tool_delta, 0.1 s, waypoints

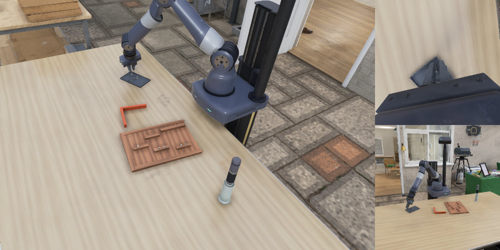R -258 843 1365, -5 93 37, 79 -19 58, 13. Base. Camera 1641, 6 68 73, 100 -8 0

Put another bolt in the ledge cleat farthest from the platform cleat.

R494499501505517500500 B500500500
